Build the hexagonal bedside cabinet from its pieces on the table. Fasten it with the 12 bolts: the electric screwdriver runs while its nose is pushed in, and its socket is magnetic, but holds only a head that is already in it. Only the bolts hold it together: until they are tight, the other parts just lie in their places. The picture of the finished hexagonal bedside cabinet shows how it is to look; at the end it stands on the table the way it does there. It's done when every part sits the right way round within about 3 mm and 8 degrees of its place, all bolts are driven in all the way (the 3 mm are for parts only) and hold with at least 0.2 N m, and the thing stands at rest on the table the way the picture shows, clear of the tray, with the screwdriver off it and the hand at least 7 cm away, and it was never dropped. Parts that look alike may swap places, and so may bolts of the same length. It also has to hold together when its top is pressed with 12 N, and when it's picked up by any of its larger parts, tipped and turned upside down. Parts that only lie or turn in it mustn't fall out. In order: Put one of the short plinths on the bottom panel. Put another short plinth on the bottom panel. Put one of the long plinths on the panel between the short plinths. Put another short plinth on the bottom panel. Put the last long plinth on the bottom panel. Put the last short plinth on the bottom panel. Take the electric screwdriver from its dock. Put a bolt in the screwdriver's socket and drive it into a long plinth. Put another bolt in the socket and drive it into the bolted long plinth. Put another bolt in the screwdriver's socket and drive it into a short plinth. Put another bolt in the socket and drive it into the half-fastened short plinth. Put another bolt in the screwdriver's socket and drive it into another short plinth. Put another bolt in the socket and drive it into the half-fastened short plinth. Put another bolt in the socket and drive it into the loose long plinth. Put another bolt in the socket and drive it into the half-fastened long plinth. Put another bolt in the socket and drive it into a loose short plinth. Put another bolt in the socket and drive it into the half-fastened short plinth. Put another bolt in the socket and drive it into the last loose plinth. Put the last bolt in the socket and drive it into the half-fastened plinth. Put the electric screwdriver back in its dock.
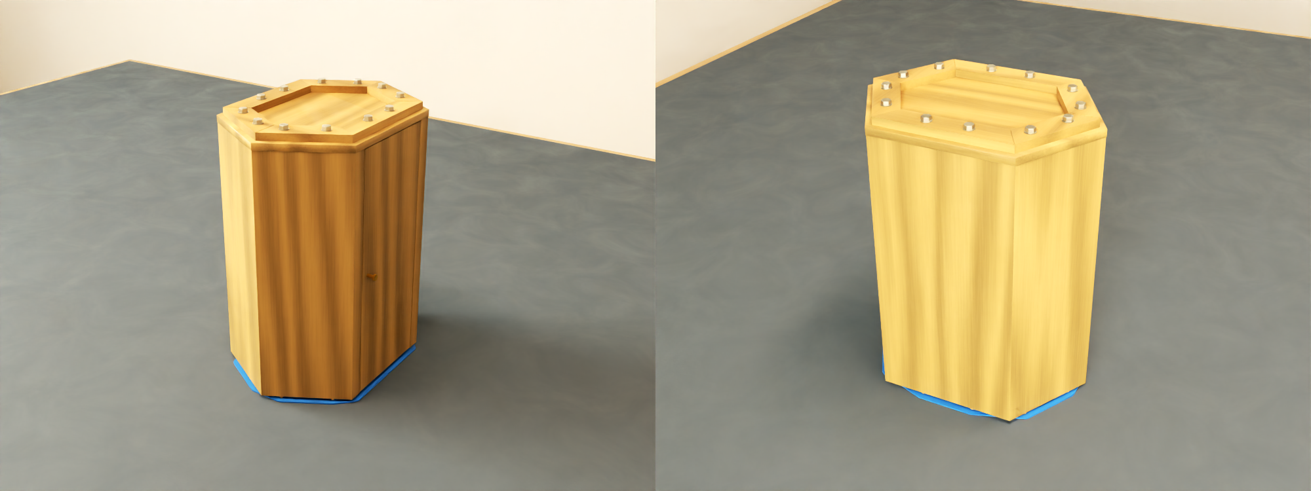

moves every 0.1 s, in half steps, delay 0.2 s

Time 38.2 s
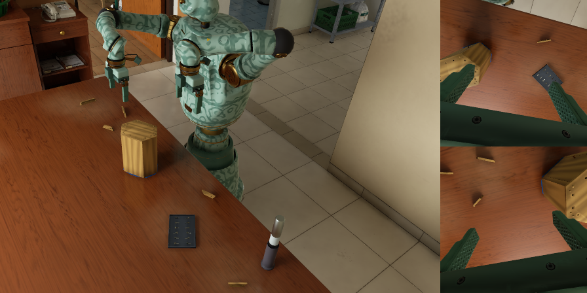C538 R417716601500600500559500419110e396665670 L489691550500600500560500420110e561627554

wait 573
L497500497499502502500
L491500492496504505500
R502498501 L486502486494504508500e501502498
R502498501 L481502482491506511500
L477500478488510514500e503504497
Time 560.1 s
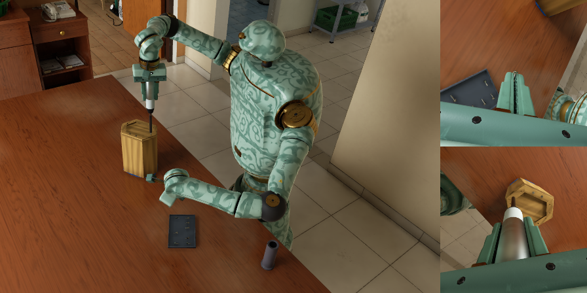C538 R455692558500600500403500475030e463650628 L479753503488578561552453571003e556711453

L449444551541526545500
L450442550539522546500
L452442548538518548500
L454440545538516551500
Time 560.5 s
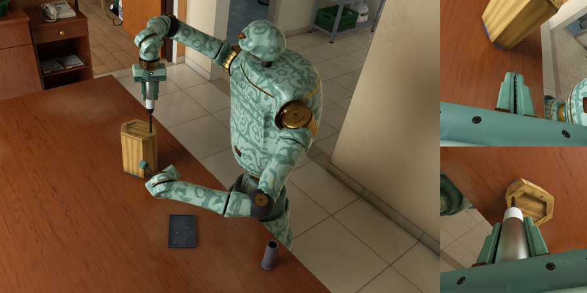C538 R455692558500600500403500475030e463650628 L468741514484553584579456542003e548716459

L457442542538512551500
L460446542537510549500
L466454537530506541500
L475466526522504529500
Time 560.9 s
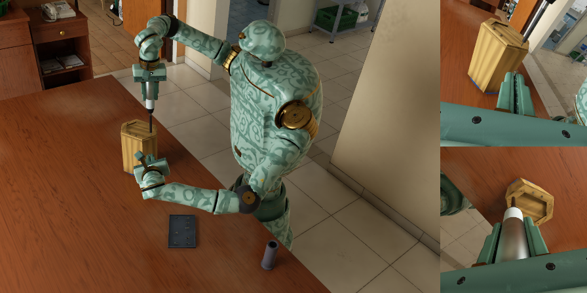C538 R455692558500600500403500475030e463650628 L458728523482521596595479522003e540721468

L486478514513502516500
L493490505505500507500
hold
hold
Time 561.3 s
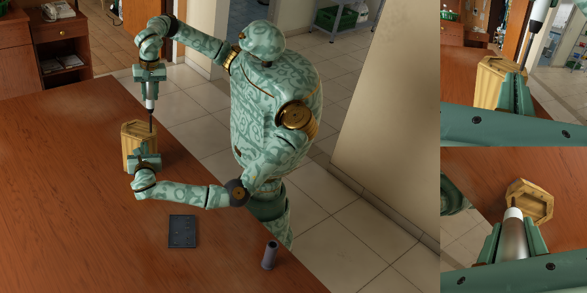C538 R455692558500600500403500475030e463650628 L452721529483500599599498517003e534723476

hold
hold
hold
hold
hold
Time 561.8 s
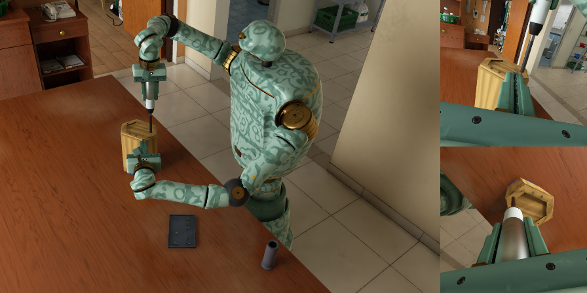C538 R455692558500600500403500475030e463650628 L452720529483500599599499517003e533723476

hold
hold
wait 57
L502504501
L502512501
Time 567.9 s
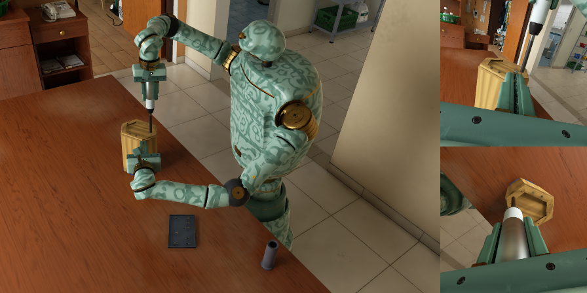C538 R455692558500600500403500475030e463650628 L452720529483500599599499517003e534723476

L502514501
hold
hold
hold
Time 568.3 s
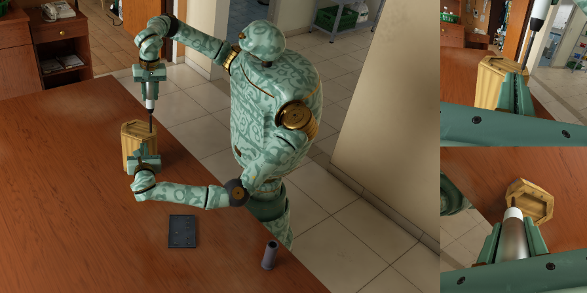C538 R455692558500600500403500475030e463650628 L452723529483500599599499517003e534723477

hold
L501500498
hold
hold
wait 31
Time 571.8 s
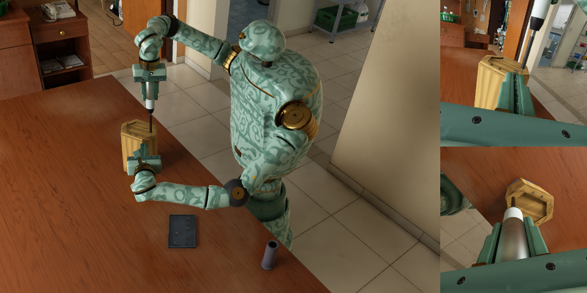C538 R455692558500600500403500475030e463650628 L452723529483500599599499517003e534723477

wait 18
R501502498
R503500497
hold
hold
hold
R503496500
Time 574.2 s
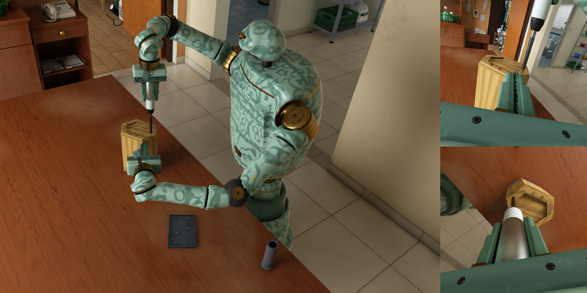C538 R455692557500600501403500475030e463650628 L452723529483500599599499517003e534723477

hold
hold
hold
hold
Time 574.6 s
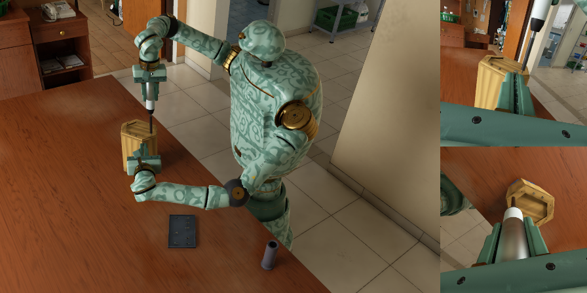C538 R455692557500600500403500475030e462650628 L452723529483500599599499517003e534723477

hold
hold
hold
hold
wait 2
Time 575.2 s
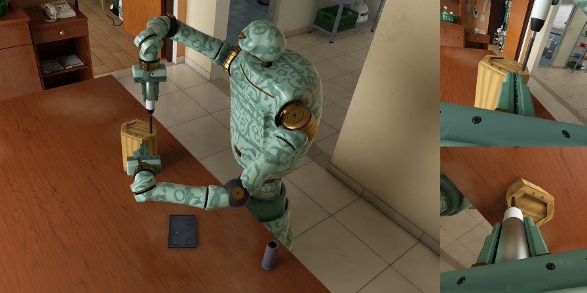C538 R455692557500600500403500475030e463650628 L452723529483500599599499517003e534723477

hold
hold
hold
hold
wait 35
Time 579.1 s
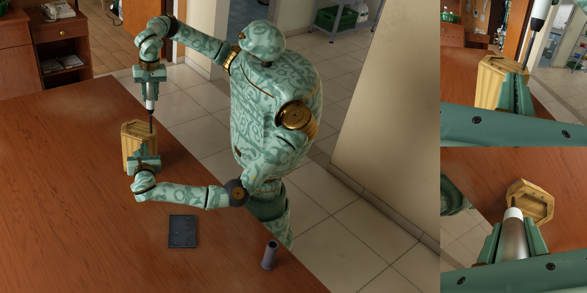C538 R455692557500600500403500475030e463650628 L452723529483500599599499517003e534723477

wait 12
R503498500
R502502501
R502506501
R502506501
R502506501
R502510501
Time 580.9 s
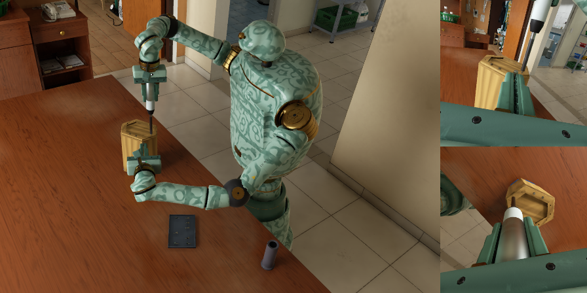C538 R455693558500600500403500475030e462651628 L452723529483500599599499517003e534723477

R500510500
R500508500
R500508500
hold
